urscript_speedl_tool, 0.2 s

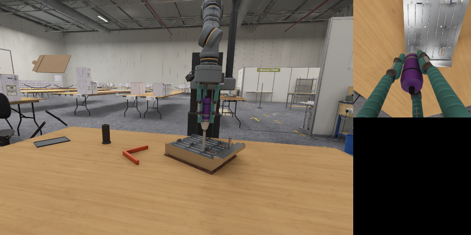R 115 127 646, -1 100 -2, -2 2 100, 36. Base. Camera 1086, 0 19 98, 100 -2 0

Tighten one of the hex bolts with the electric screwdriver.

speedl(in_tool([0.011, -0.014, 0.000, -0.07, -0.09, 0.00]), a=5)
rq_move(254)
set_base([0.000, 0.000, 0.00])
